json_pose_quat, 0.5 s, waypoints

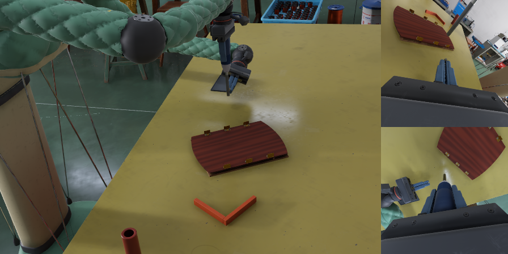R 706 228 1027, 4 -6 -100, -10 -99 5, 36. L 695 316 846, -8 -95 -29, -93 -2 36, 2. Camera 1040 -1172 1655, -28 80 -54, 96 28 -9
{"right": {"position": [0.706, 0.228, 1.027], "rotation": [0.029, 0.998, -0.052, 0.022], "gripper": 0.036}, "left": {"position": [0.695, 0.316, 0.846], "rotation": [0.510, 0.644, -0.477, 0.312], "gripper": 0.002}}

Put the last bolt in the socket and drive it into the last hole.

{"right": {"position": [0.700, 0.282, 1.026], "rotation": [0.001, 1.000, 0.001, 0.005], "gripper": 0.000}, "left": {"position": [0.698, 0.292, 0.848], "rotation": [0.538, 0.627, -0.459, 0.327], "gripper": 0.000}}
